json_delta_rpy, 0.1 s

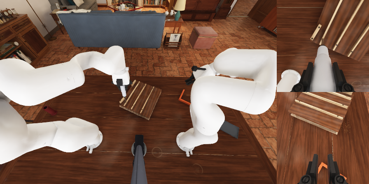R 415 -354 250, 0 64 -77, 100 0 0, 17. L 341 120 261, 0 0 -100, 0 -100 0, 34. Camera -87 2 799, 59 2 -81, 3 -100 0

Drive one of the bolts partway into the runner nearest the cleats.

{"left": {"grip": 0.00}}
